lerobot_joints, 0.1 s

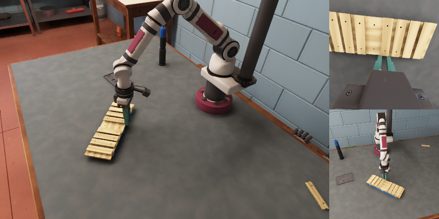R joints 7 44 98 -11 44 23, 423 -54 38, 0 0 -100, -67 -75 0, 12. Camera 667 580 685, -42 -63 -66, -85 53 4
{"j1.pos": 7.4, "j2.pos": 44.2, "j3.pos": 97.9, "j4.pos": -11.1, "j5.pos": 43.9, "j6.pos": 22.9, "grip.pos": 15}

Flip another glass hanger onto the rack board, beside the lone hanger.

{"j1.pos": 7.2, "j2.pos": 43.7, "j3.pos": 98.5, "j4.pos": -11.1, "j5.pos": 43.9, "j6.pos": 23.0, "grip.pos": 15}
